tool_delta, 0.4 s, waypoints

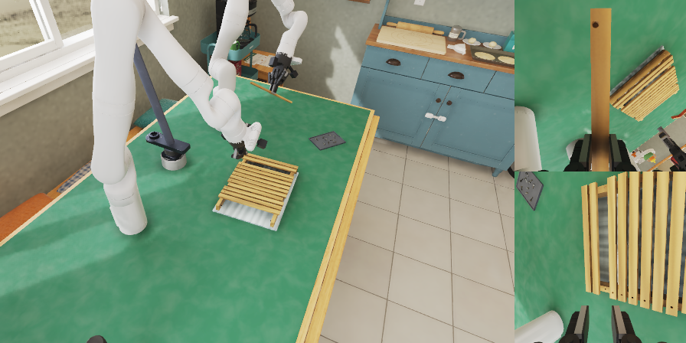R -5 698 886, 21 82 53, -30 57 -77, 21. L 108 666 1274, -27 74 -62, 51 -43 -74, 15. Camera 889, 4 67 74, 100 -5 0

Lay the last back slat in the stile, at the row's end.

R508502459527501501504 L466576536484485522497
